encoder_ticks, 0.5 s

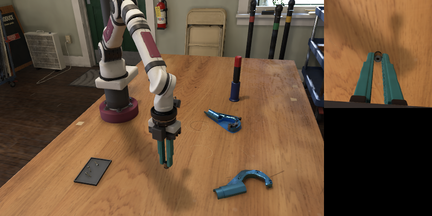R joints 46 45 86 -16 57 43, 322 -338 77, 0 -2 -100, 97 -23 1, 13. Camera 508 -885 581, -29 82 -49, 95 30 -5
2570,2560,3025,1871,2692,2538,13

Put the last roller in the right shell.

2405,2505,3091,1877,2689,2679,0
